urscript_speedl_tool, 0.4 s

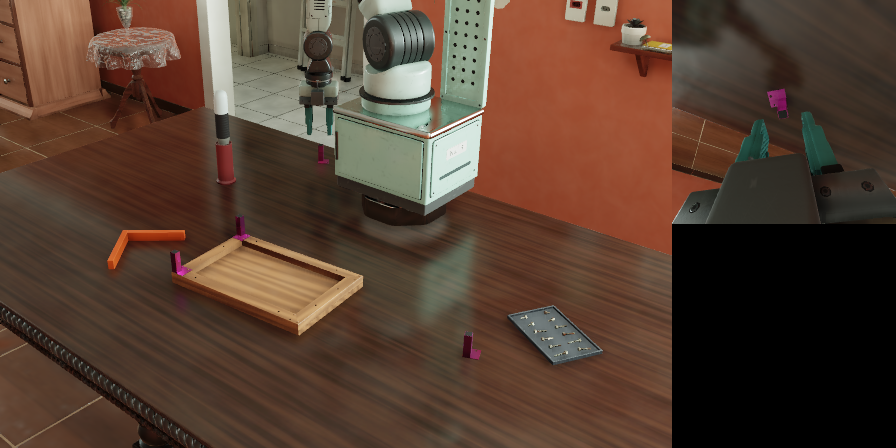R -45 728 1954, 0 100 0, -100 0 7, 40. Camera 815, 0 46 89, 100 0 0

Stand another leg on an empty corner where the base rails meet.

speedl(in_tool([-0.001, -0.001, 0.012, 0.00, 0.00, 0.00]), a=5)
rq_move(179)
